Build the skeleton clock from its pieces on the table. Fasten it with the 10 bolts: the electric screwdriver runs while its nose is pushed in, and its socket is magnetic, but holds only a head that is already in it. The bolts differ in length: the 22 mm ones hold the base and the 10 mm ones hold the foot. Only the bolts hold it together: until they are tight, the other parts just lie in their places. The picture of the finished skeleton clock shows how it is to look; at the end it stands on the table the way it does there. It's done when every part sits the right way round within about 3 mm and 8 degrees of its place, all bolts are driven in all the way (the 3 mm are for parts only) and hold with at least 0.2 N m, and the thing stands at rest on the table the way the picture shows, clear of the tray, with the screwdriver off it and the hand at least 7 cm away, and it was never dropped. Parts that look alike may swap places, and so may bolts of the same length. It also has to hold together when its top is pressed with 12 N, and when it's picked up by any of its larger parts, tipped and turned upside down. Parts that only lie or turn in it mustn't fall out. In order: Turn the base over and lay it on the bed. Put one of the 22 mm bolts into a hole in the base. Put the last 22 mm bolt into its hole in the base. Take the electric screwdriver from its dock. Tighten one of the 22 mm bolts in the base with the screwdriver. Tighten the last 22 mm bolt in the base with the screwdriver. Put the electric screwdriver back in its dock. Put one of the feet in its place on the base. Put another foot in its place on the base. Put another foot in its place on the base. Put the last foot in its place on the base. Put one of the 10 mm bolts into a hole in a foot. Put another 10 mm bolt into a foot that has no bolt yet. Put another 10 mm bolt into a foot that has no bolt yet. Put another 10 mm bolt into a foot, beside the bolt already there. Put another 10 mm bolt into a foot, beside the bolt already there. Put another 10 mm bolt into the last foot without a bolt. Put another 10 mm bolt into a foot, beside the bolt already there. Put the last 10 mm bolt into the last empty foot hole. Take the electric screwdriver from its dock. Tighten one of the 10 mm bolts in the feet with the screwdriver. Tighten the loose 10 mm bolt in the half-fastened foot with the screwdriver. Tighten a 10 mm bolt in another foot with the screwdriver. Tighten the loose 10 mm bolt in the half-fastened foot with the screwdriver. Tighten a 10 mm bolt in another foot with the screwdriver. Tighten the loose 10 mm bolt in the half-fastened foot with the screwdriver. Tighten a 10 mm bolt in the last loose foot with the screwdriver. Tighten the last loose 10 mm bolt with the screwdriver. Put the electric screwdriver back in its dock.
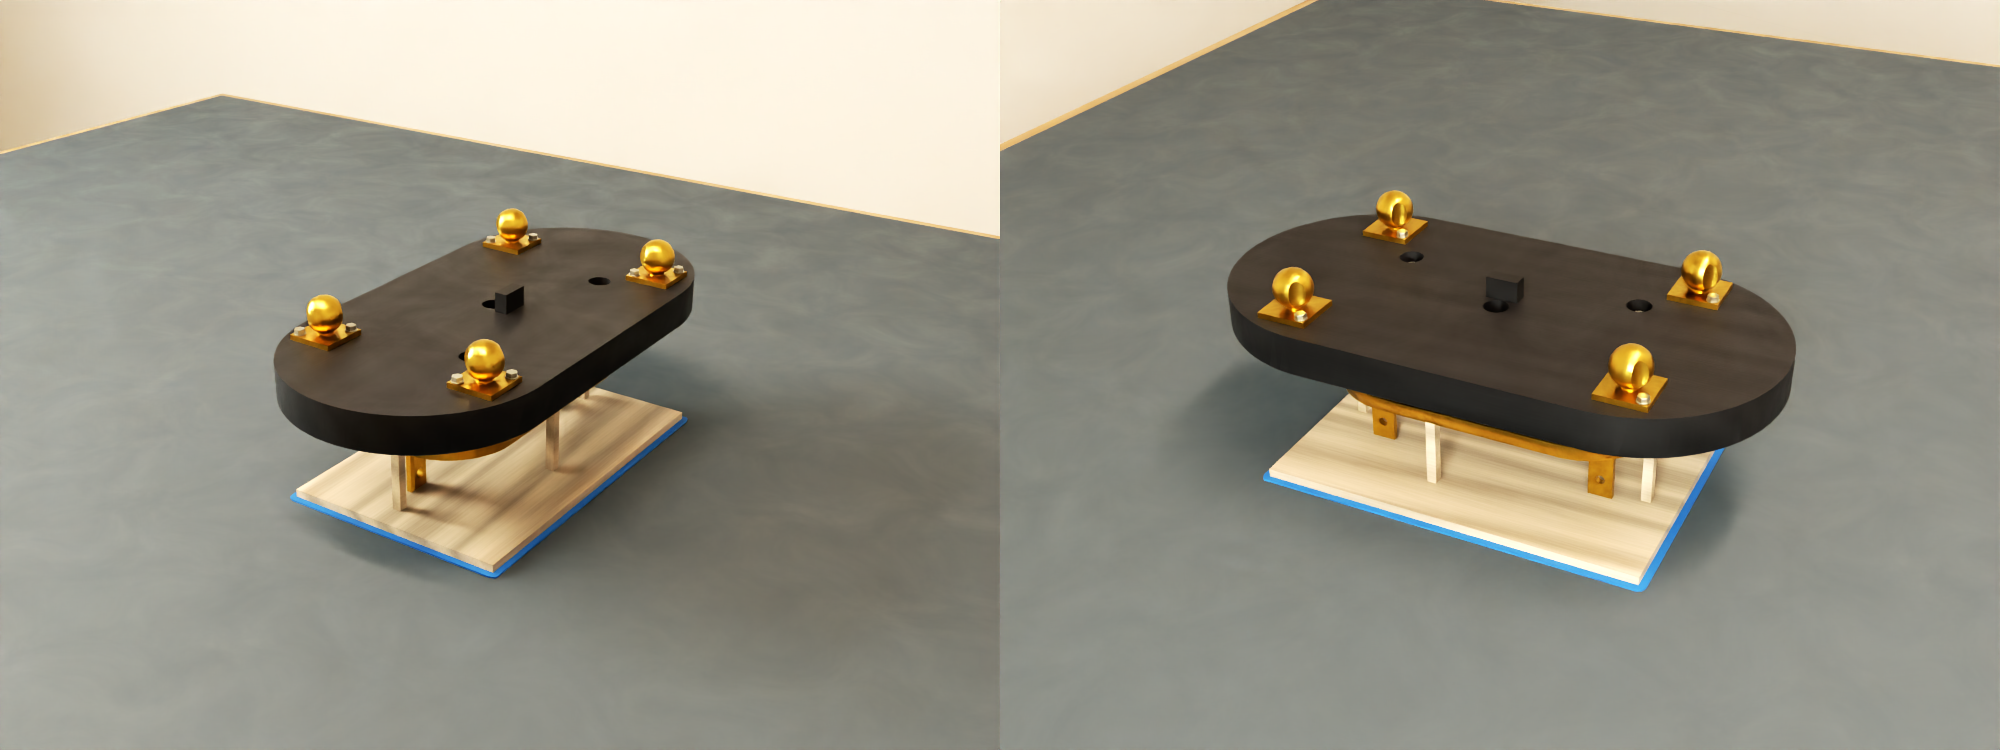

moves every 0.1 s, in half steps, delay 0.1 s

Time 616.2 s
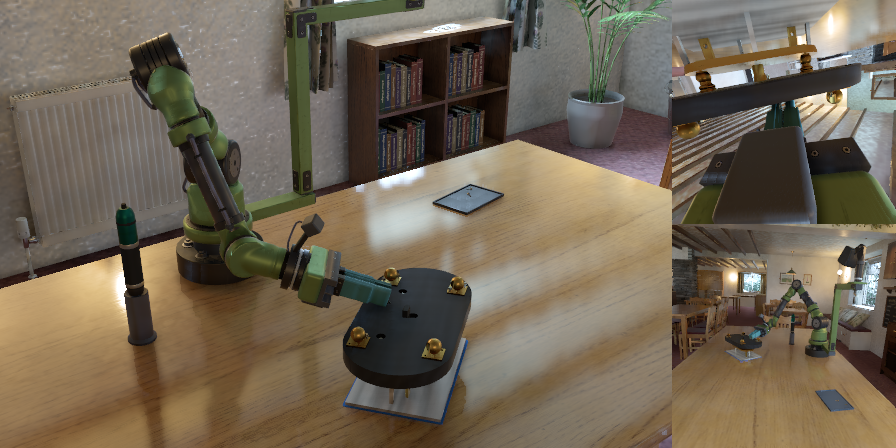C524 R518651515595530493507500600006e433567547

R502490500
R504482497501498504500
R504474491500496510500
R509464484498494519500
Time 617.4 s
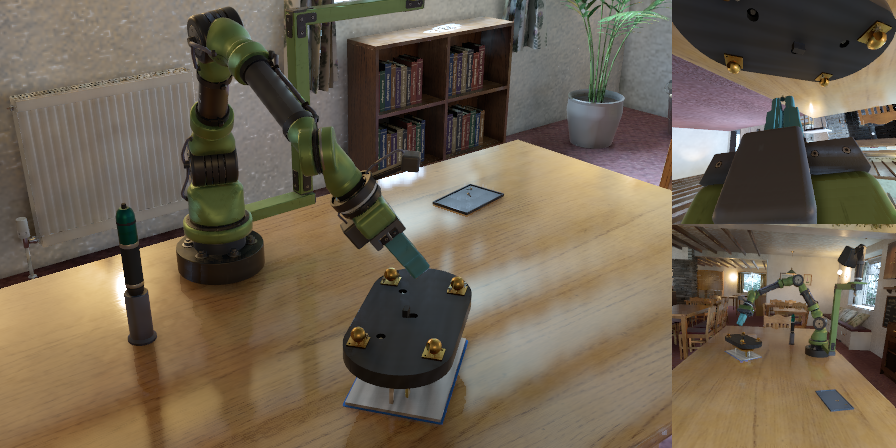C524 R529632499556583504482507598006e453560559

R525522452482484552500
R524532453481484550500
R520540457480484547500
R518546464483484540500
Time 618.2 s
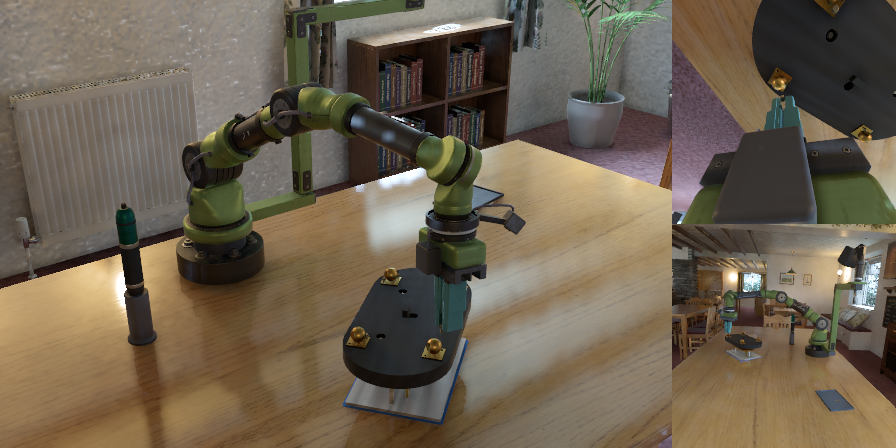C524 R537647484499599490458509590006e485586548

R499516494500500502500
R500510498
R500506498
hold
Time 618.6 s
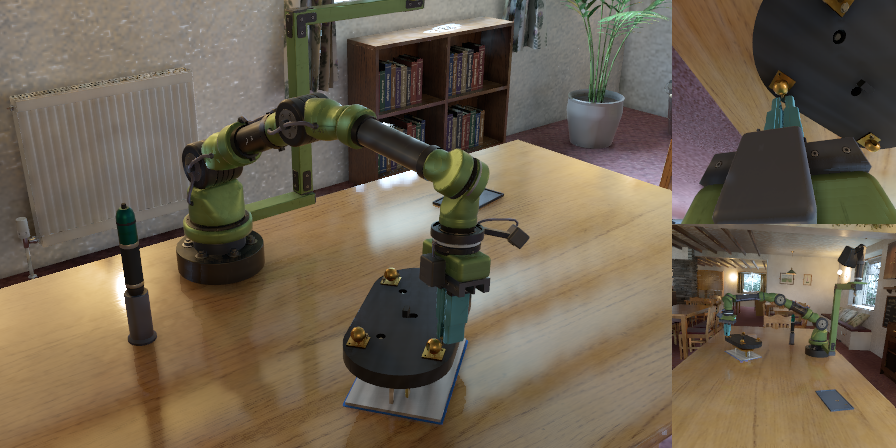C524 R537650483497599490457508590006e487590547

R500502500
hold
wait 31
R500502500
R500506500502500502500
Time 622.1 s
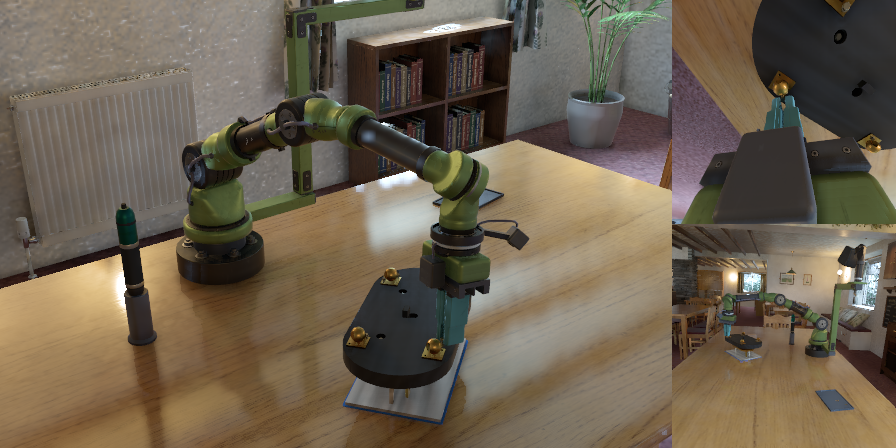C524 R537650483497599490457508590006e487590547

R500508502
R500508502
R500506500
R500504500
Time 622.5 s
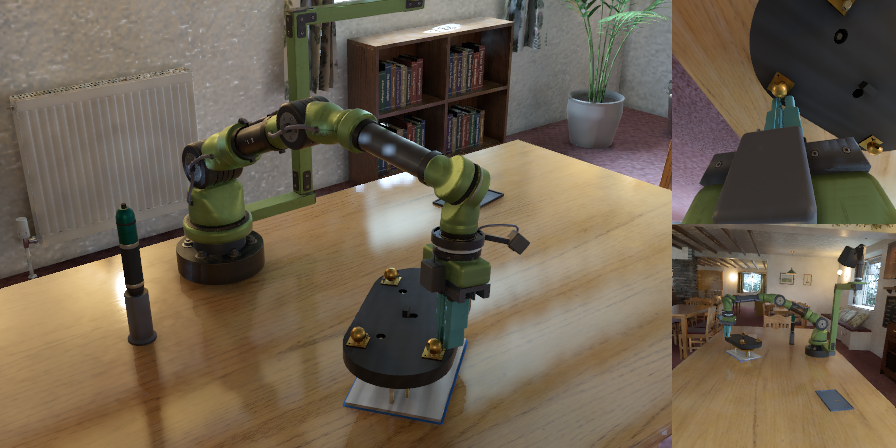C524 R537652483496599491457507590006e488591546

R500504500
R500502500
hold
hold
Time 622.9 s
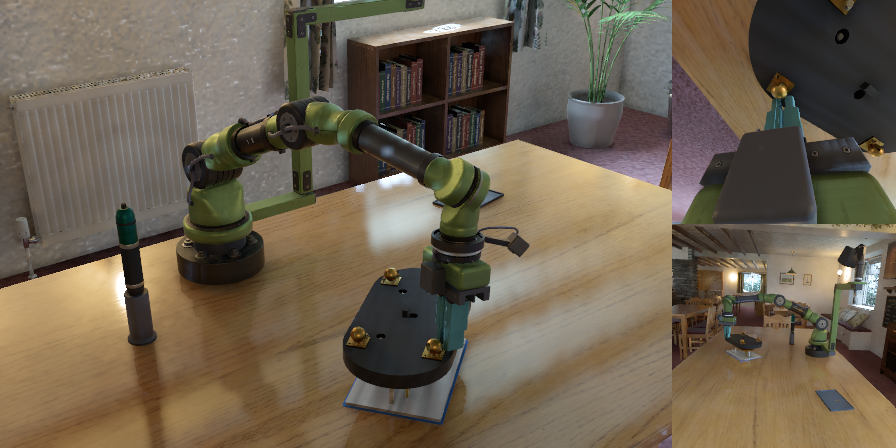C524 R537653483496599491457507590006e488592546

hold
hold
hold
hold
R500502500
R500504500
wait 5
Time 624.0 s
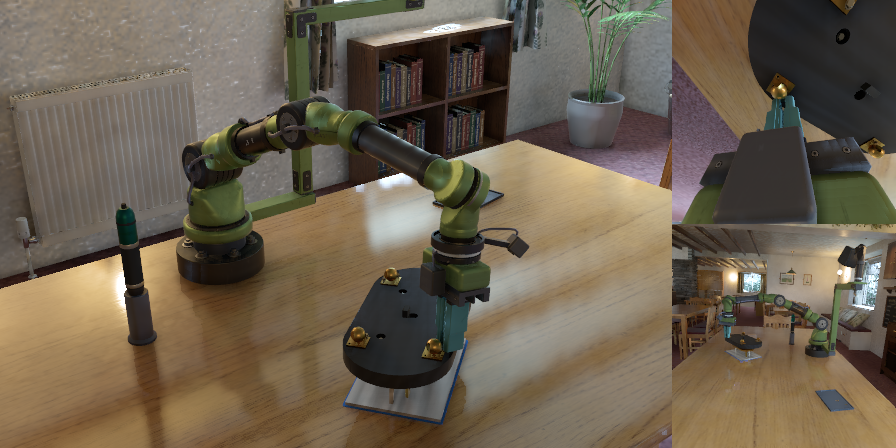C524 R537653483496599491457507590006e487592546

R500500500500500500514
R500500500500500500506
hold
hold
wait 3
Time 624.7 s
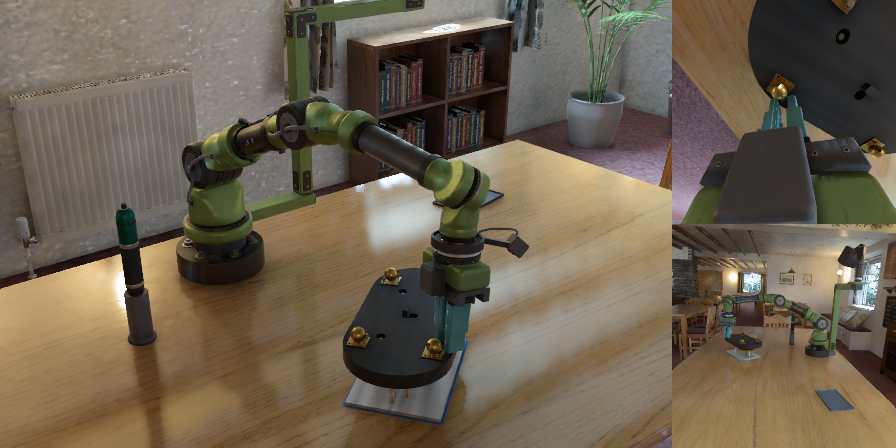C524 R537653483496599491457507590012e487592546

hold
hold
hold
hold
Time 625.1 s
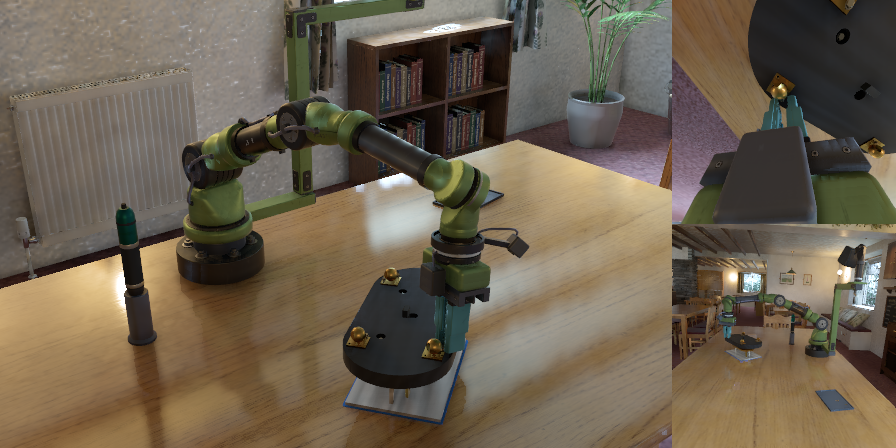C524 R537653483496599491457507590012e487592546

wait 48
R500498500
R500496500
R502492500
R502488502
R505486505500496500500
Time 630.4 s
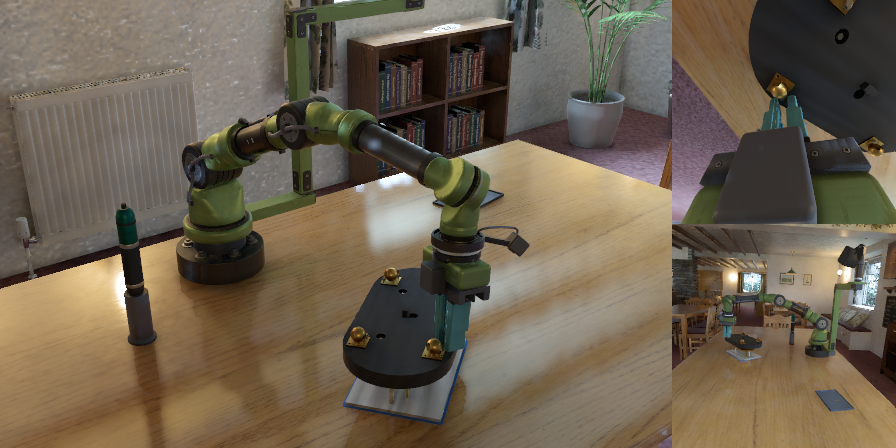C524 R537652483496599491457507590012e488592546

R512482510500490500500
R522484520502482502518
R533490534504472501500
R542498547507462503500
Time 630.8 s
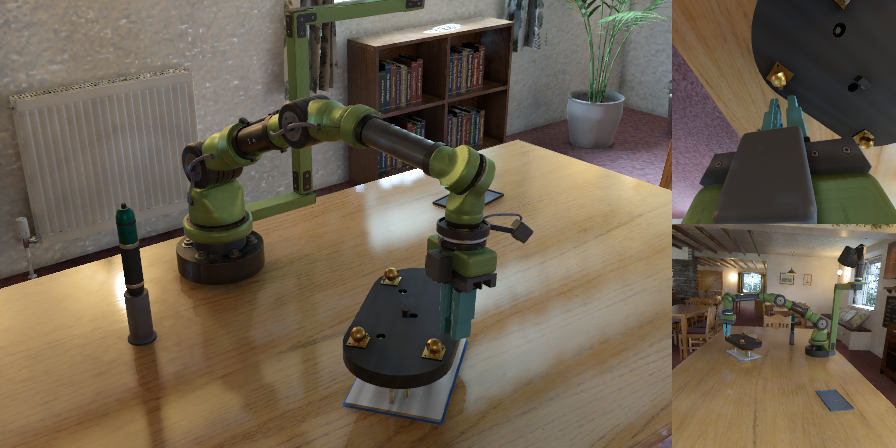C524 R540649486496600491451506587012e489592547

R550504558507454503500
R556510567507446503500
R557512573509442502500
R555514575509442502500
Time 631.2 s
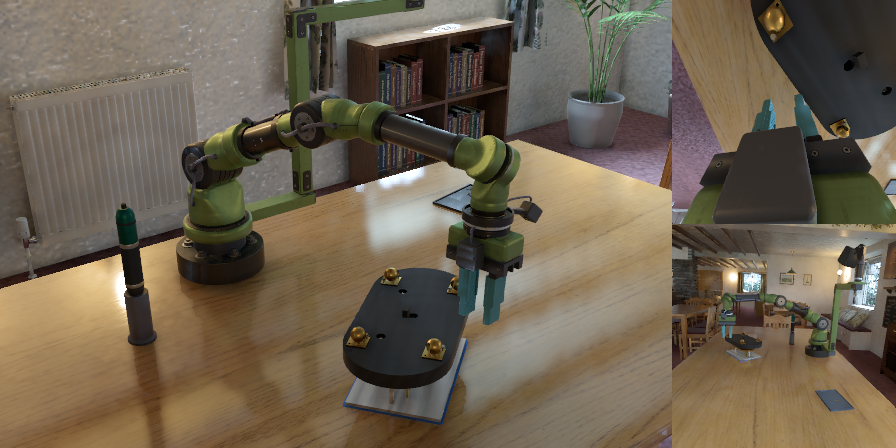C524 R550649498497600495424501565030e493592552

R553516575508444500500
R552516578508444498500
R550516582508442498500
R547516585508442498500
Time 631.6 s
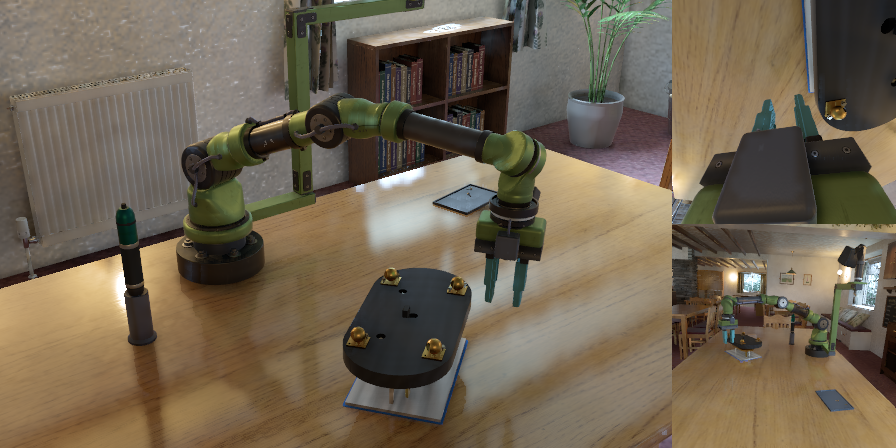C524 R562653515497600499404497526030e499594557

R545516585508442498500
R543516585508442498500
R543518587507442497500
R540520592509442496500
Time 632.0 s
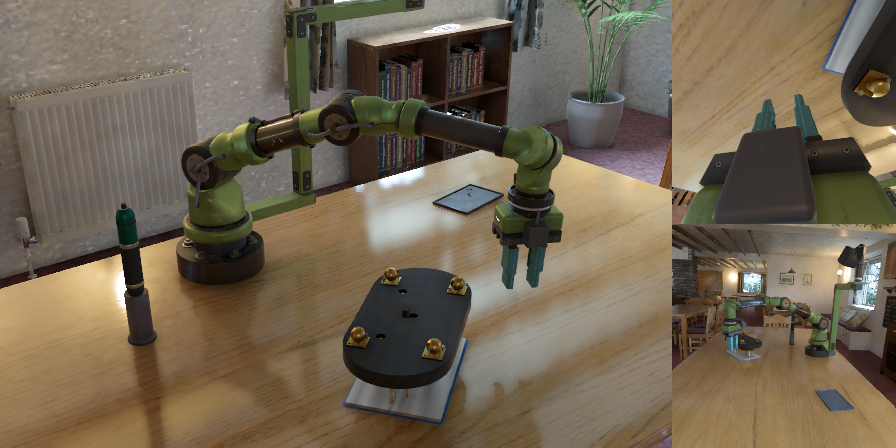C524 R572656534497600504402498481030e504595564

R534518593509444496500
R530516594509444494500
R526516595509442492500
R522516595509442492500e506496521
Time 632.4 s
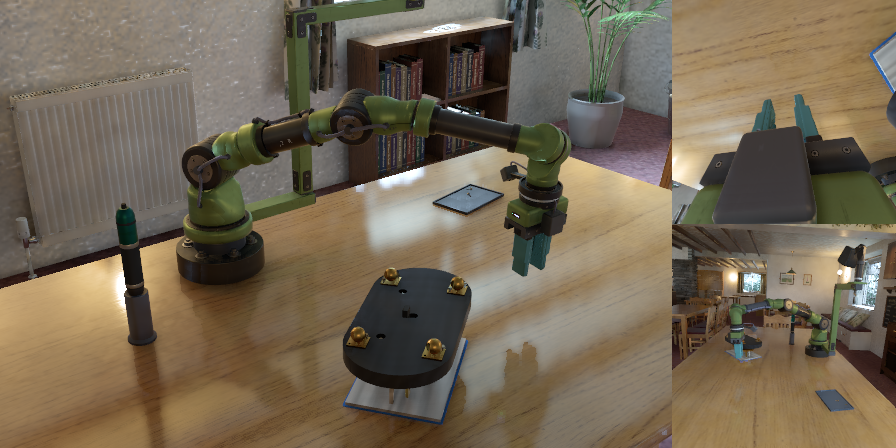C524 R580660554497600509419503441030e507597571

R521518598509444492500
R519518600509444492500
R518514603508444490500
R514512603508444488500
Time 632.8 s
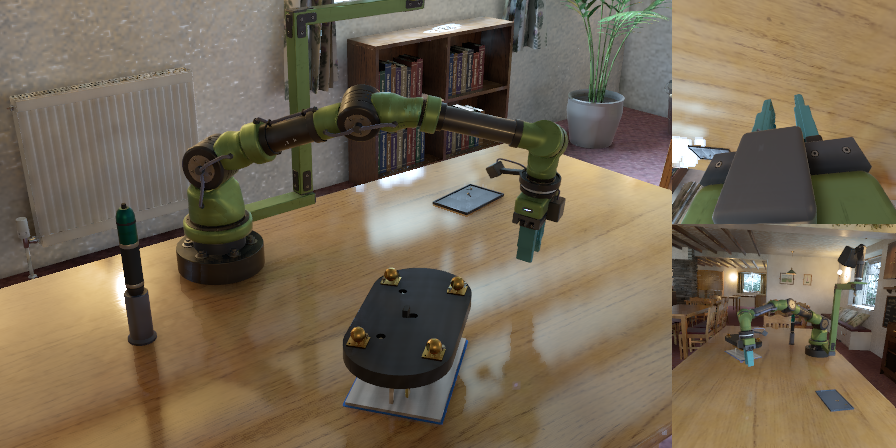C524 R585664576498599514453511413030e510597576

R509510602508444488500
R507508599510444490500
R505508599510444488500
R503506601510444486500
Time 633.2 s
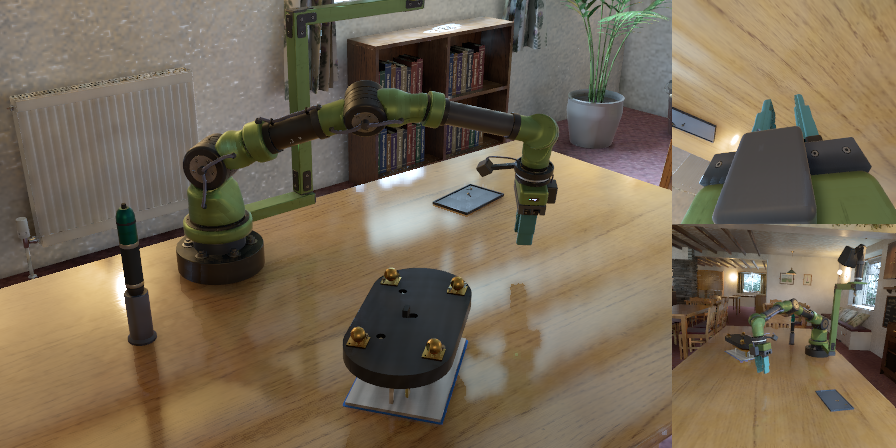C524 R587666598498598520495520402030e512597583

R499504600510444486500
R495506599511444486500
R492506597511446486500
R490506598511446484500
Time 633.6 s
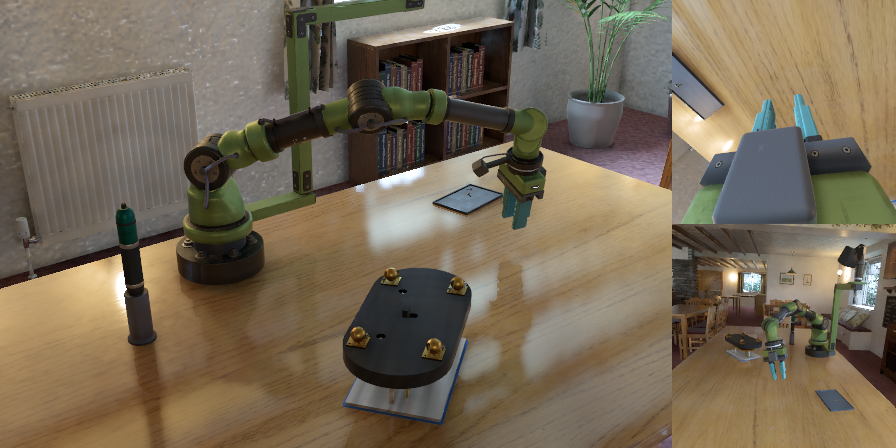C524 R587668621499596526539525411030e513598589

R489506600513446481500
R489506600513446481500
R484506597513446481500e506514521
R478506598512448479500
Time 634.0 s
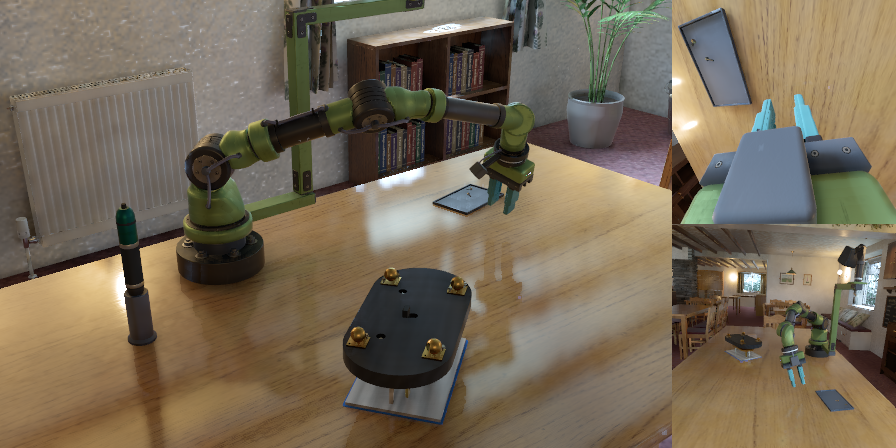C524 R585669643499594534575524438030e514600596

R476506598514448479500
R474506597514448479500
R475508590514452477500
R475508580512456479500
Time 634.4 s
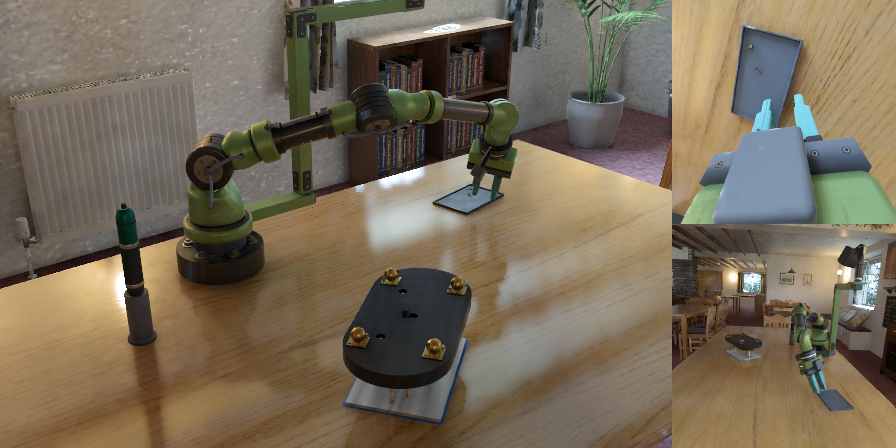C524 R580671664498591542596514475030e515603601

R478504565511464484500
R483502550510474486500
R488502535506482491500
R494502520503490495500
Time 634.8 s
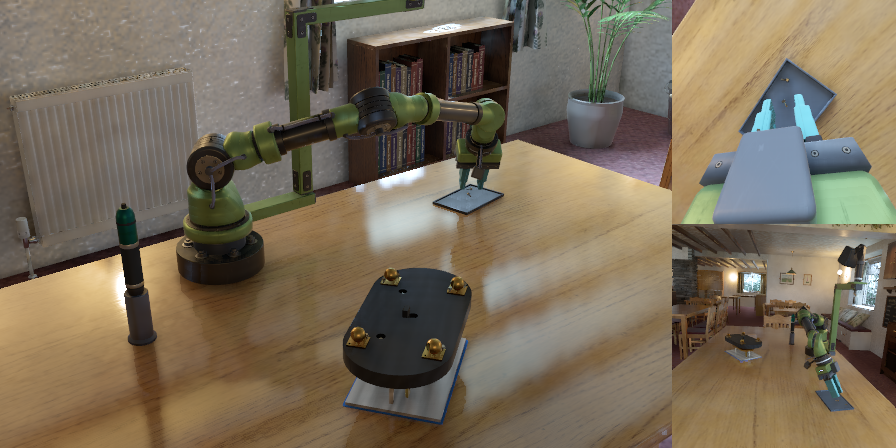C524 R575672679497587549600502503030e516605605

R497500507
hold
R502498500500500500500
R500500500
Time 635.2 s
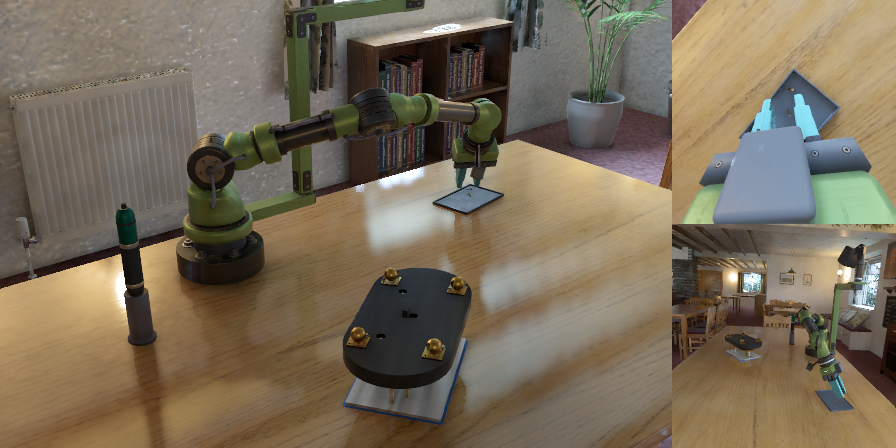C524 R574672682497587550600499508030e516606606

hold
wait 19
R500500500500500500481
hold
hold
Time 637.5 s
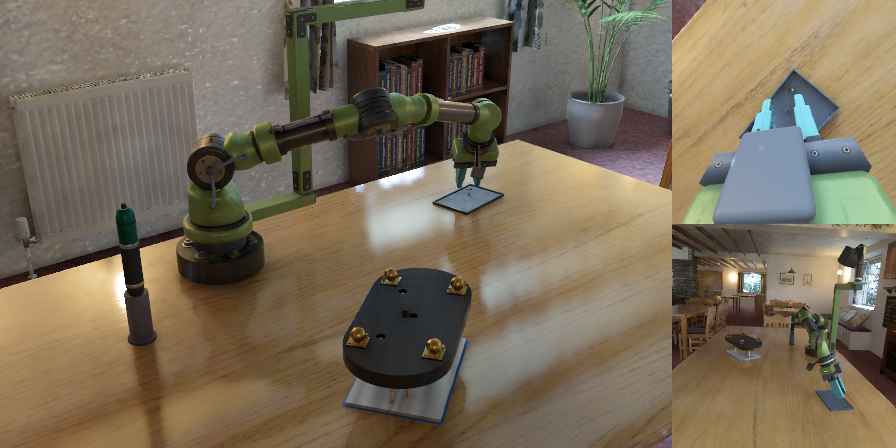C524 R574672682496587550600499508030e516606606

hold
hold
hold
hold
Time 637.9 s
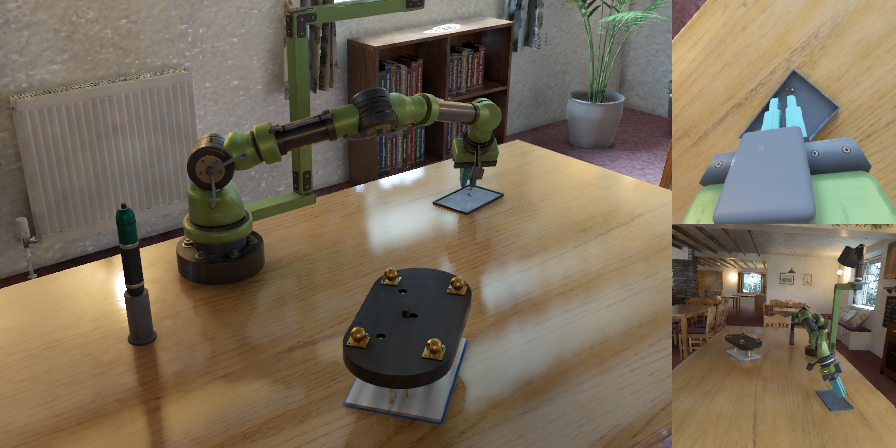C524 R574672682496587550600499508011e516606606

R502506500500504500500
R502510502500506500500
R502516500500508502500
R500518500500510502500
R500514500
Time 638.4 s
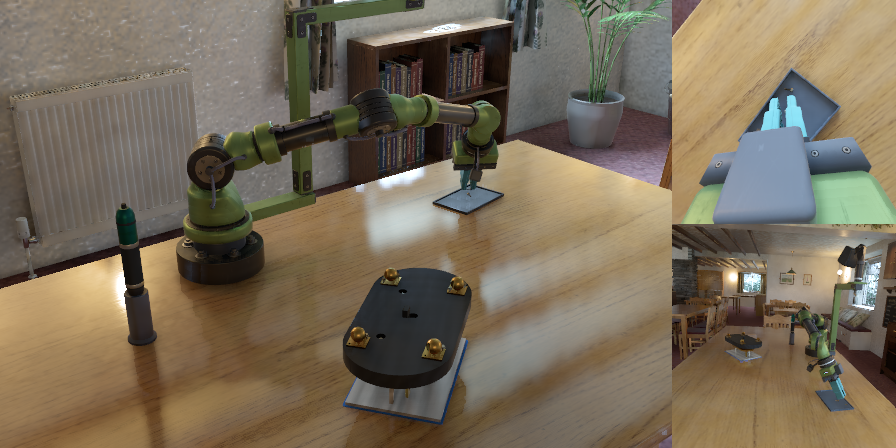C524 R574674682498587550600500504011e516606606

R502510502498502500500
R500508500
hold
hold
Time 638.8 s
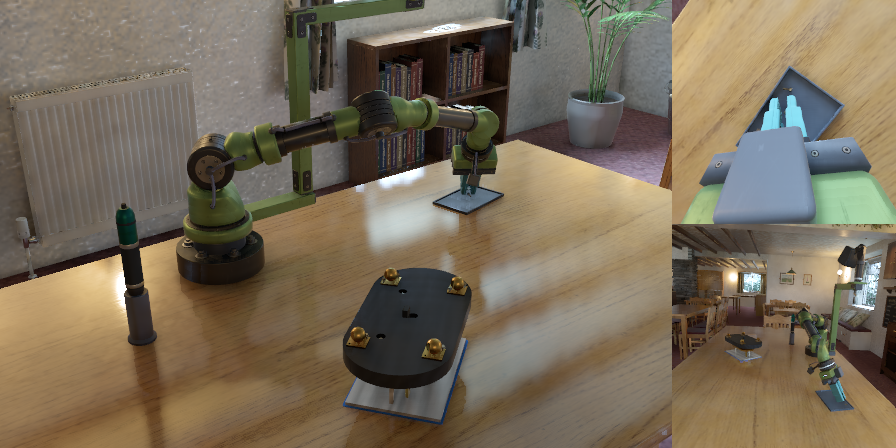C524 R574677682499587549600501501011e516607606

R500500500500500500489
hold
hold
hold
hold
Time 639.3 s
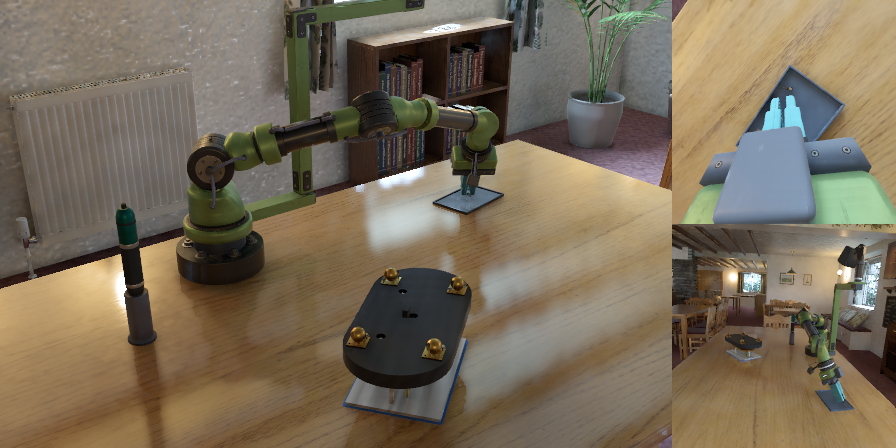C524 R574677682499587549600501501006e516607606

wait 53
R500496500
R502492498
R503486493500502500500
R505480485502504500500
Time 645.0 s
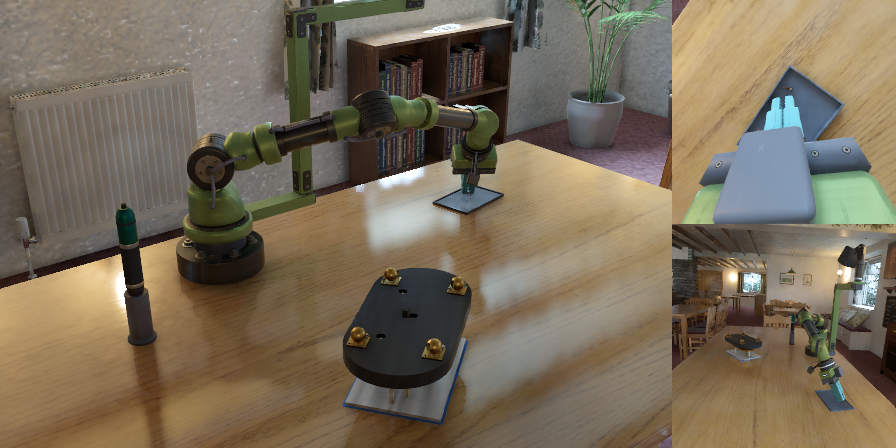C524 R574676682499587549600501501006e516607606

R507474472502504500500
R511472453500508500500e496482460
R516472434498512500500
R519472419500514500500
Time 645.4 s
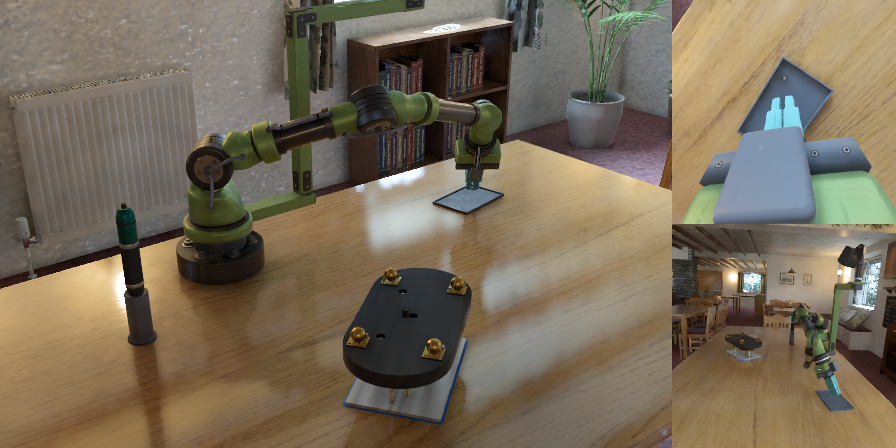C524 R576671675501587550600500497006e515603600

R517472409500514502500
R516472403500516500500
R513474400500518500500
R509476398500518500500
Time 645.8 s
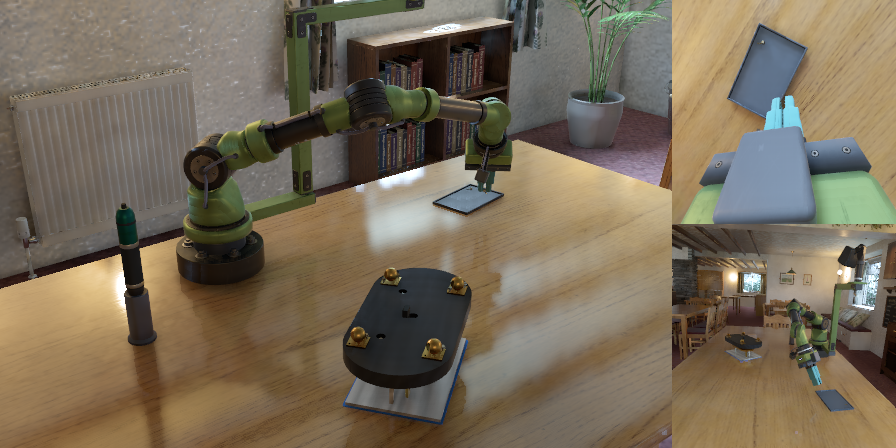C524 R580664656507587549599500485006e512596587

R507478397500516500500
R505478397500516500500
R501480398498518502500
R495482397498518502500
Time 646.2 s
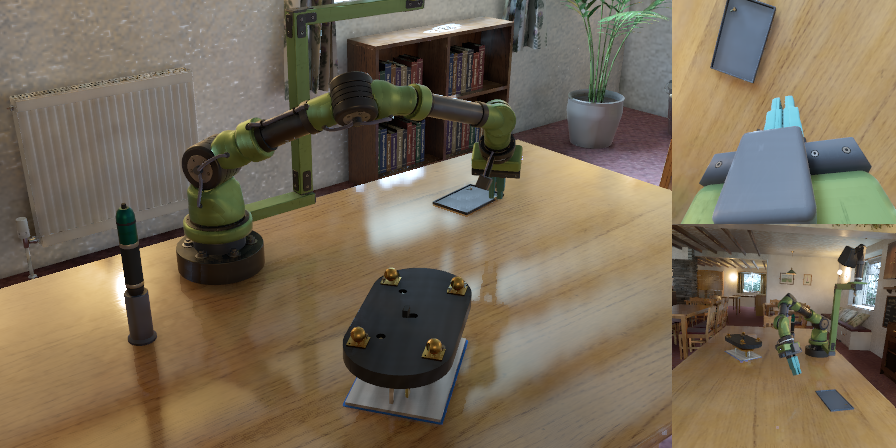C524 R582659633514586548596500472006e505590573

R487482399500518500500
R483482399500518500500
R481482402500518500500
R477482401500518500500
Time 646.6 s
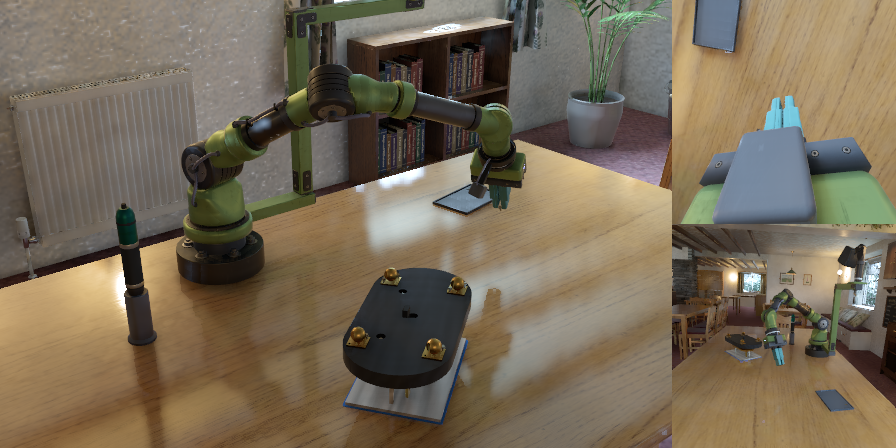C524 R579655610521587546591500459006e496584562

R473484399500520500500e445482456
R469486400500520500500
R463486403498520502500
R458486408498520502500
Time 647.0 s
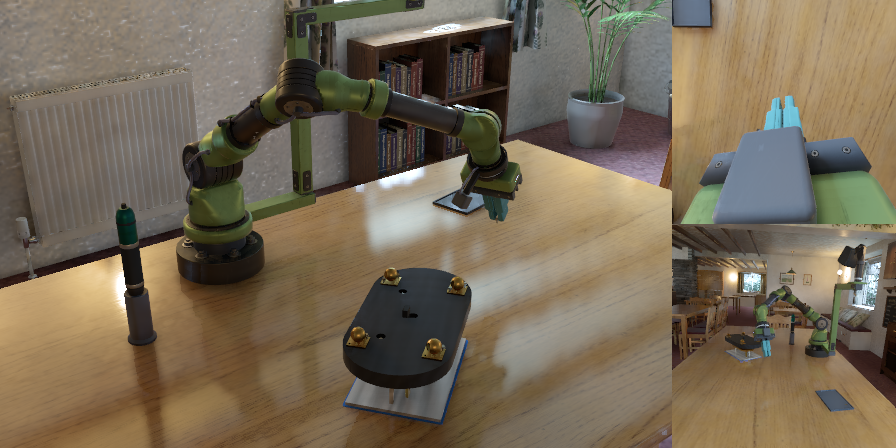C524 R573651588528586542584500446006e483579553

R454488411500520500500
R450490412500520500500
R447488413500520500500
R441488414500520500500
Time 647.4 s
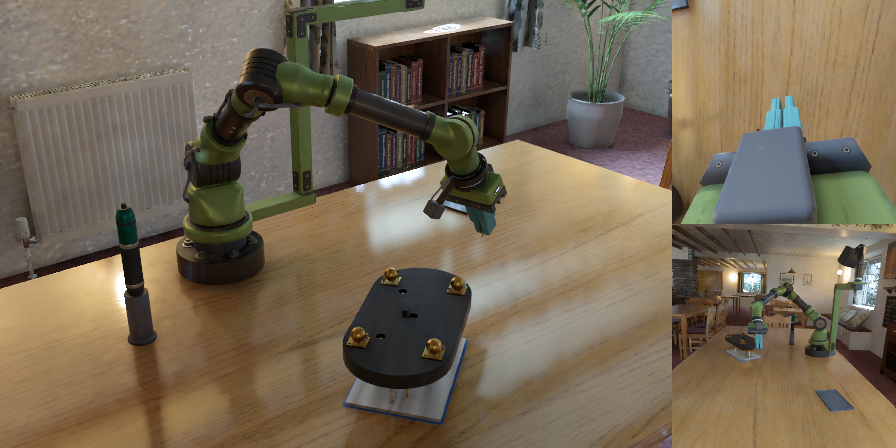C524 R563649568534587537574500433006e470574548

R437490416500520500500
R436494421500520502500
R437500427500520502500
R444508440500518500500
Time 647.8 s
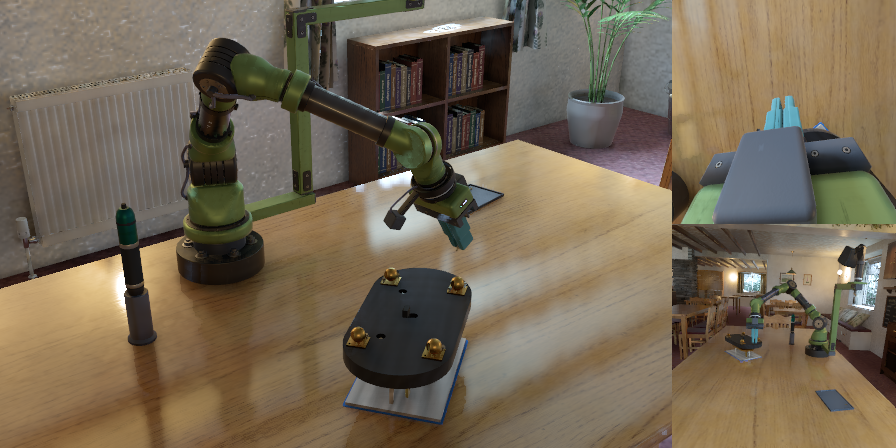C524 R549647549539587531563500422006e455570546

R455512456500514500500
R466516470500508500500
R481518483498504500500
R491516494
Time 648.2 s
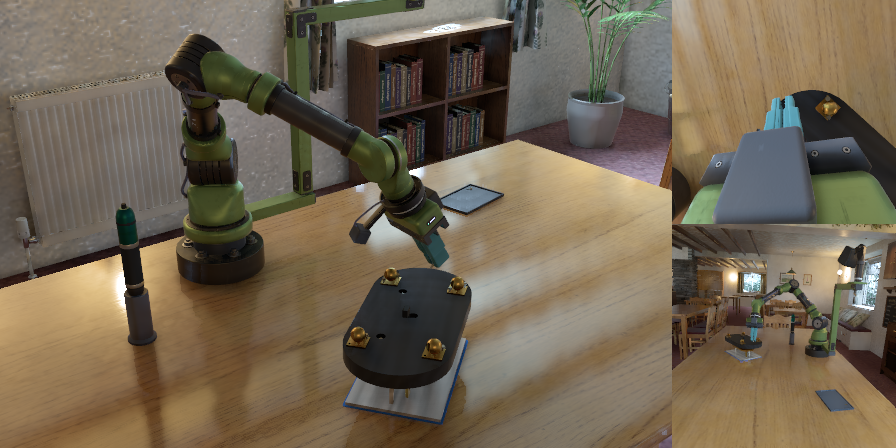C524 R539649539542586527554500416006e446569546

R496512499500502502500
R500510500
R502506502500500500500
R502502500500500498514
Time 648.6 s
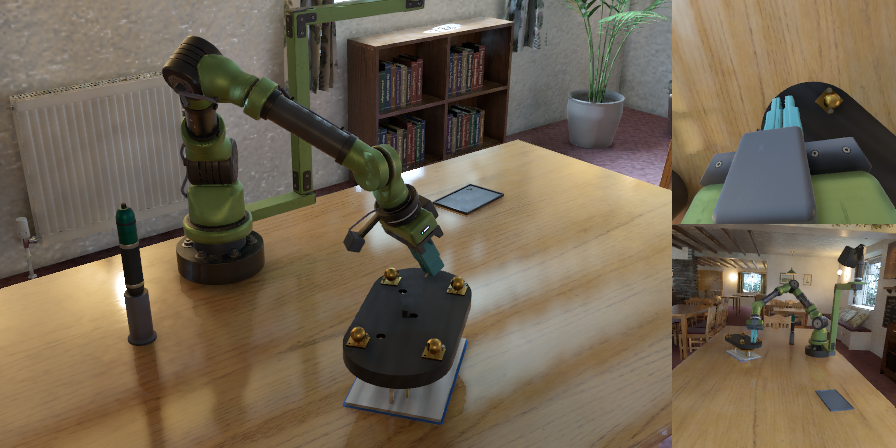C524 R538652538542587526553500415006e446569545

R500500500500500500507
hold
R500500500
hold
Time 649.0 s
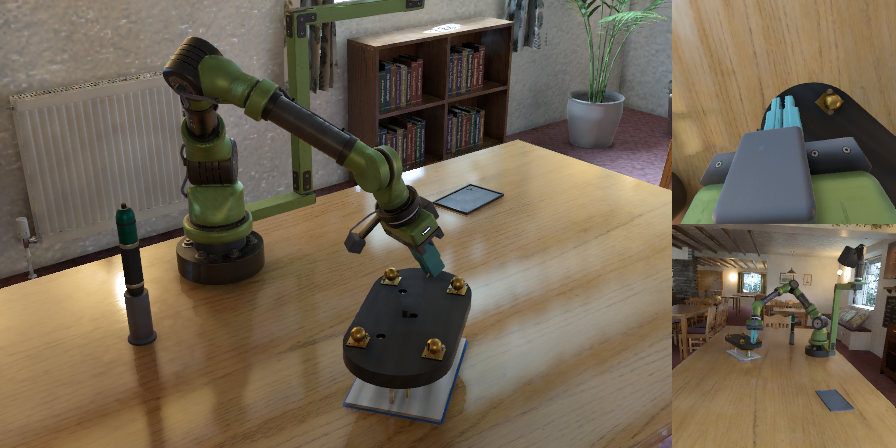C524 R538652538542587526553500415010e446569545

hold
hold
hold
hold
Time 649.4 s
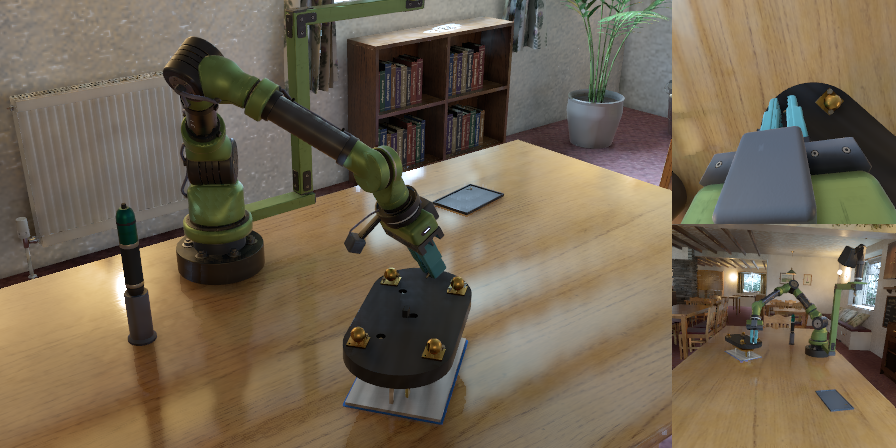C524 R538652538542587526553500415013e446569545

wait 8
R500498500
R500494500498500502500
R500490500495498507517
R498492500490496514500
R498494500486494521500
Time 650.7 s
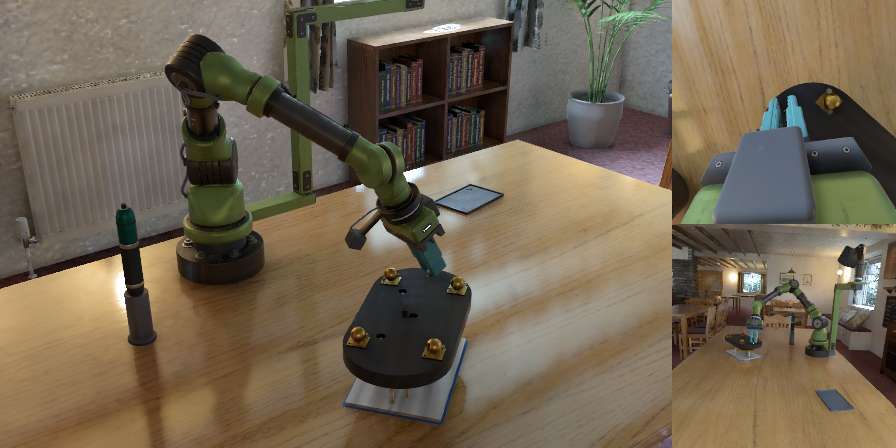C524 R538651538540588525554500416013e448568546

R498494498481494528500
R498494498475492537500
R497496496469490543500
R497496496468490543500
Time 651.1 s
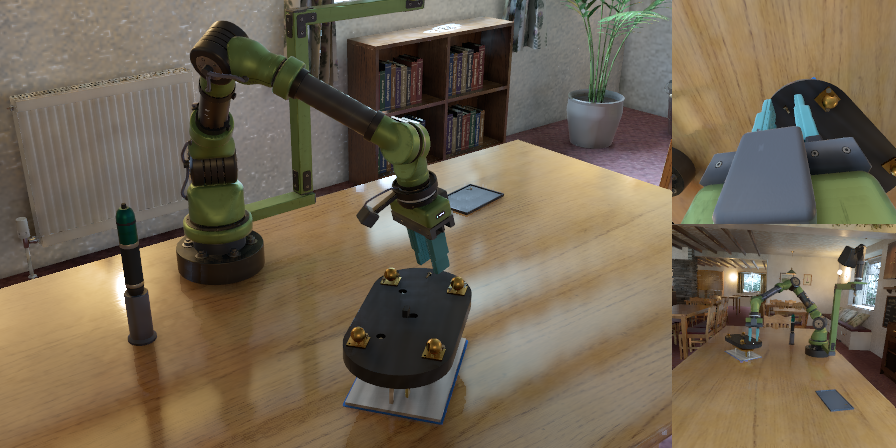C524 R537650538519597513558500419030e458565553

R497496494466490543500
R497496494464488546500
R495496497464488544500
R496496499463488542500
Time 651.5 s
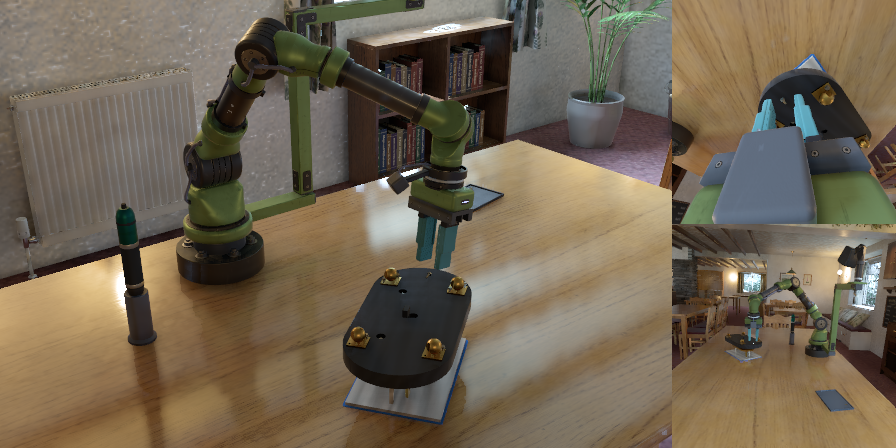C524 R537649537486598488565500424030e474566560

R495496497461490542500e565526532
R495496497461490542500
R495498495461488540500
R495498497459488539500
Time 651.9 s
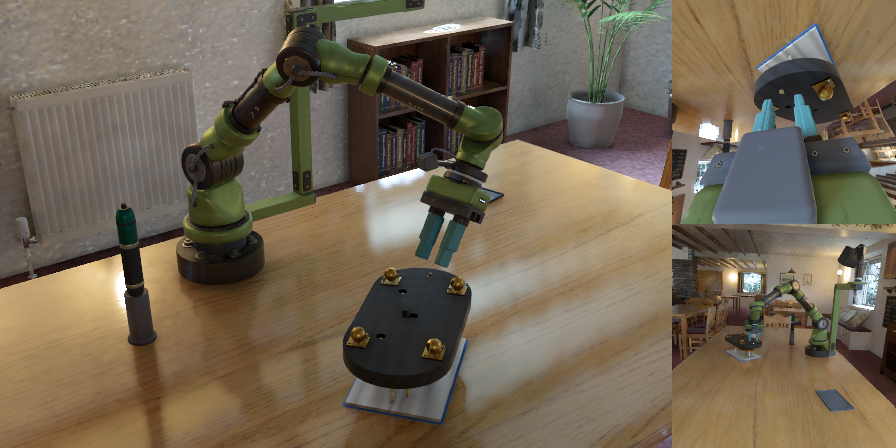C524 R536647536459581459570500429030e488571568

R495498497458490537500
R495498497460490536500
R497498496465490531500
R500498498472492524500
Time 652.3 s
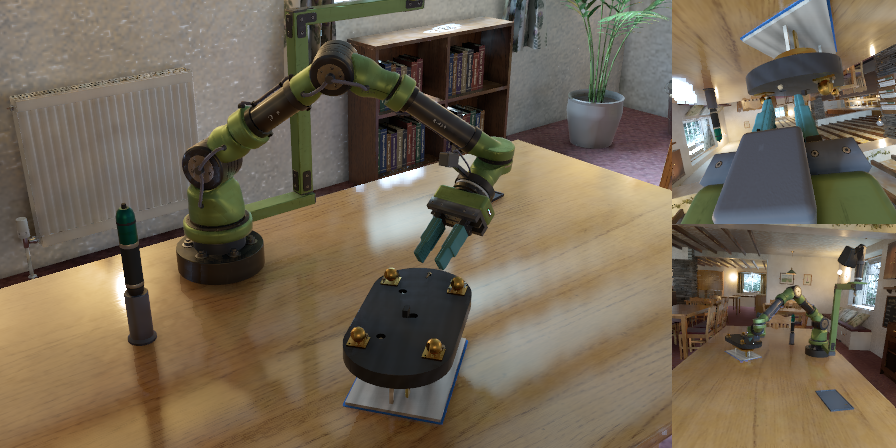C524 R535647535444550434576500435030e500579579

R500498498481496516500
R498498498488498510500
R498500500493498505500
hold
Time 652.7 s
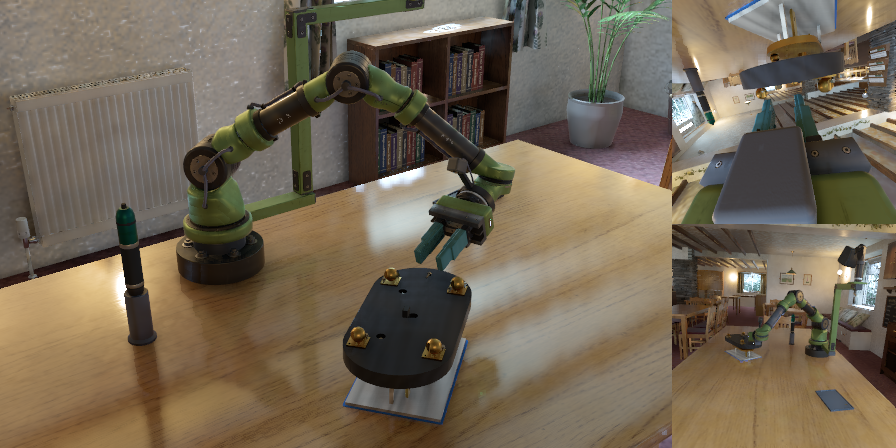C524 R535646535441531425579500438030e505584585

hold
R500500498
hold
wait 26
R500502500500498502500
